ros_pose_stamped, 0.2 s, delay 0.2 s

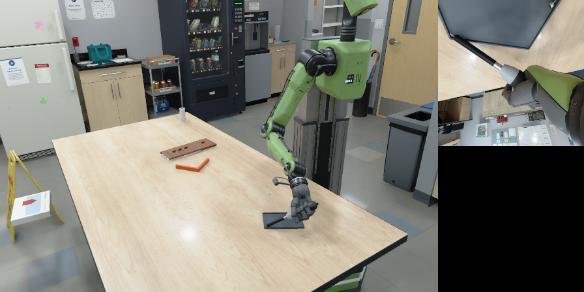R 541 -421 99, 85 -51 13, 36 40 -84, 0, tips 35 64 103, 20 38 67, 6 37 66, -10 35 60. Base. Camera 1408 -862 778, -90 18 -40, 21 98 -4
pose: {position: {x: 0.5413, y: -0.4214, z: 0.0990}, orientation: {x: -0.155, y: 0.643, z: -0.527, w: 0.535}}
gripper: {position: 0.0000}
thumb: {thumb_x: 0.0351, thumb_y: 0.0643, thumb_z: 0.1027}
index: {index_x: 0.0198, index_y: 0.0382, index_z: 0.0671}
middle: {middle_x: 0.0055, middle_y: 0.0374, middle_z: 0.0664}
ring: {ring_x: -0.0097, ring_y: 0.0354, ring_z: 0.0595}
base: {forward: 0.0000, left: 0.0000, turn_left: 0.000}

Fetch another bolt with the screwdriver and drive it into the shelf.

pose: {position: {x: 0.5386, y: -0.4209, z: 0.1008}, orientation: {x: -0.156, y: 0.643, z: -0.525, w: 0.536}}
thumb: {thumb_x: 0.0347, thumb_y: 0.0652, thumb_z: 0.1015}
index: {index_x: 0.0211, index_y: 0.0442, index_z: 0.0581}
middle: {middle_x: 0.0055, middle_y: 0.0481, middle_z: 0.0601}
ring: {ring_x: -0.0102, ring_y: 0.0435, ring_z: 0.0526}
